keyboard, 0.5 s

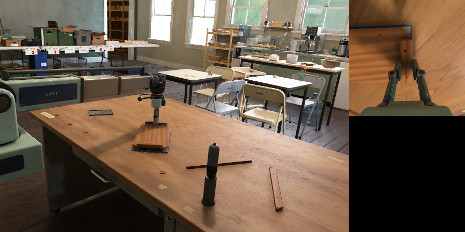R -70 525 1521, 0 100 0, 3 0 100, 24. Base. Camera 578, 2 31 95, 100 -6 0

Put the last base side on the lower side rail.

> a1 f7 w1 x24
